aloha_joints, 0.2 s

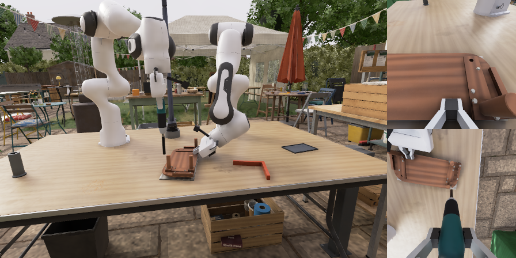R joints 22 9 10 114 -1 57 -54, 560 -53 287, 0 1 -100, 100 -7 0, 31. L joints 11 28 9 142 88 54 13, 394 94 34, -21 -83 -52, -97 24 -1, 0. Camera 1301 -38 380, -96 13 -25, 14 99 -3
[0.196, 0.481, 0.166, 2.475, 1.534, 0.941, 0.225, 0.00, 0.387, 0.158, 0.169, 1.991, -0.020, 0.988, -0.936, 0.39]

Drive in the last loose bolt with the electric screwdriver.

[0.199, 0.496, 0.166, 2.470, 1.539, 0.932, 0.218, 0.00, 0.386, 0.158, 0.169, 1.989, -0.019, 0.989, -0.937, 0.27]
